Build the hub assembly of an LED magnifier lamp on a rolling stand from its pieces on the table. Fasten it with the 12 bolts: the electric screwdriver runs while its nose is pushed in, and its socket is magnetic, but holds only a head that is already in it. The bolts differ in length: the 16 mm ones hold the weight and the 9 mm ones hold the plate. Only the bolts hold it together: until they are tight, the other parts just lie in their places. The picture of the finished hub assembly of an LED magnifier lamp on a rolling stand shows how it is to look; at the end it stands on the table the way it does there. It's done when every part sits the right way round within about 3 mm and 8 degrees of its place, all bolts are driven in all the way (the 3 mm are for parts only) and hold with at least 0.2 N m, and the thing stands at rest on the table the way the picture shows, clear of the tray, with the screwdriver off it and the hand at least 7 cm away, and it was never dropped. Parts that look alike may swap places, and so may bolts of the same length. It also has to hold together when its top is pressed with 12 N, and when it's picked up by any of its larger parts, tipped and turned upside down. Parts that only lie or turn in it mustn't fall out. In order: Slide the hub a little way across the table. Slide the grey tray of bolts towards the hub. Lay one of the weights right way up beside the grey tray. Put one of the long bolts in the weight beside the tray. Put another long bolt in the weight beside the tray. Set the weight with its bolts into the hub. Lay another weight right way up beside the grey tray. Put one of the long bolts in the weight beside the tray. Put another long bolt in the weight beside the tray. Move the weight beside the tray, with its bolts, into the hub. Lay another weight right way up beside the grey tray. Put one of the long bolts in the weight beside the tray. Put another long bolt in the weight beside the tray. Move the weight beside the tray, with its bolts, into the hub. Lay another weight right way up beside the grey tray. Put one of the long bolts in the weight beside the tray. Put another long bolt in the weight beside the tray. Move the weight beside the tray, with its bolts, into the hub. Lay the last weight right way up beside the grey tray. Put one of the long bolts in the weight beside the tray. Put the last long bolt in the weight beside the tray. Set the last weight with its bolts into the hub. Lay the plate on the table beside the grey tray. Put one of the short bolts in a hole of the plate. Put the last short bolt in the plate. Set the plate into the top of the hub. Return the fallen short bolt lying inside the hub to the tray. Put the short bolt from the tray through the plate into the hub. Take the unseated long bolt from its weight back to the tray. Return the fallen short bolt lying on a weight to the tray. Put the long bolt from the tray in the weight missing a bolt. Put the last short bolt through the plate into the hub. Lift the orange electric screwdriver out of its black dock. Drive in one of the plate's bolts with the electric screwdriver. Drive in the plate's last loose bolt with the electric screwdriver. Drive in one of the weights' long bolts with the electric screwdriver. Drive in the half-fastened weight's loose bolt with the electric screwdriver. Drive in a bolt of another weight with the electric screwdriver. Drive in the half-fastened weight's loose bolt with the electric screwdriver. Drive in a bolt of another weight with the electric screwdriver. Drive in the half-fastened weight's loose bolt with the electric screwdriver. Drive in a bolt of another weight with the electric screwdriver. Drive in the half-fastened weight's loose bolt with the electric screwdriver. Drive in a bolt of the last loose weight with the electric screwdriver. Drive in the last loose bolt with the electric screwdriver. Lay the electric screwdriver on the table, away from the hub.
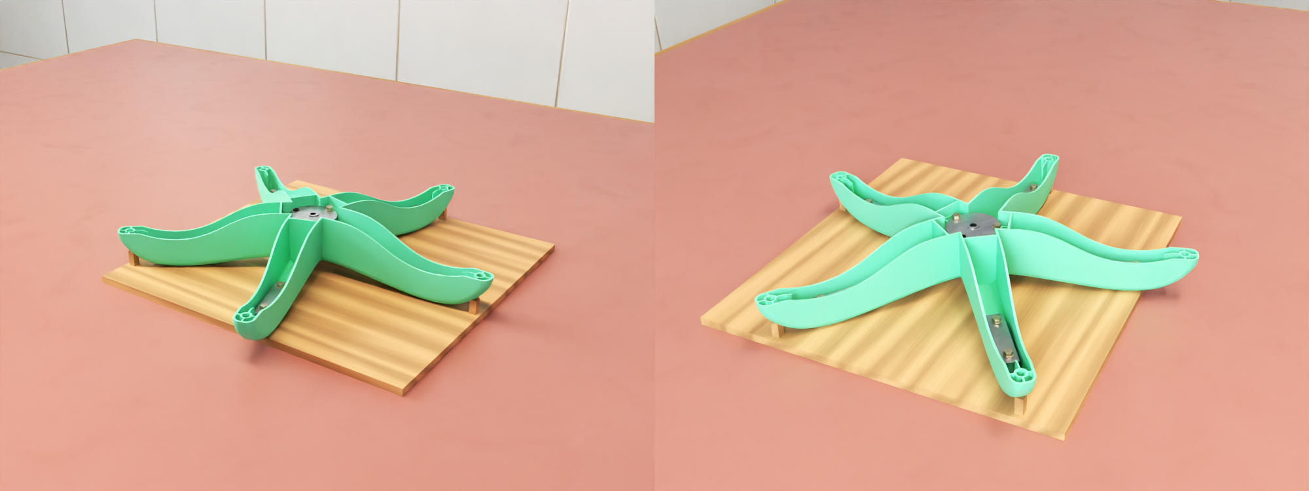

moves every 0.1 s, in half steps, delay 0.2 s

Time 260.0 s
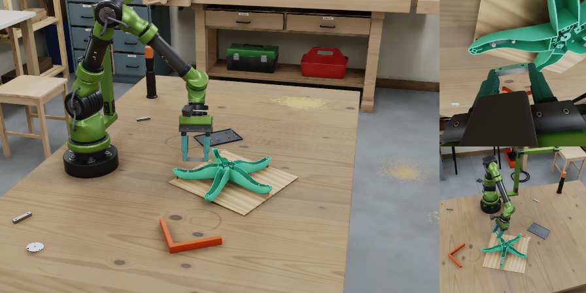C526 R482686605497591458600500495051e425581623

R531498590484484499500
R523498592484484499500
R514498594482482498500
R507498594482482498500
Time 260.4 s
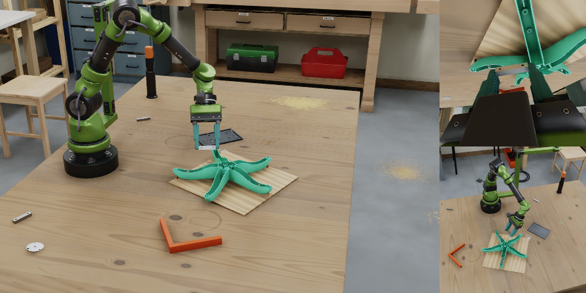C526 R489686625504584446600500508051e434584630

R502498595485484497500
R497498594485484497500
R494498595485484497500
R492498595485484497500
